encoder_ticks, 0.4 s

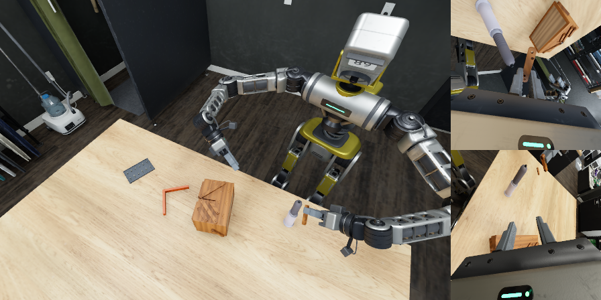R joints 78 50 -69 81 -55 76 -120, 512 -161 306, 0 77 -64, 55 53 64, 42. L joints 77 58 -79 95 -49 61 67, 463 139 267, 0 -81 -58, 69 -43 59, 13. Torso joints 432. Base. Camera 867 160 1000, -43 -45 -78, -69 72 -3
2938,2619,1262,2970,1419,2909,688,42,2920,2706,1151,3134,1486,2745,2816,13,432,0,0,2048

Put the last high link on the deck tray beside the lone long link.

2828,2682,1316,3113,1679,2723,709,47,2881,2673,1214,3198,1650,2615,2819,0,427,0,0,2048
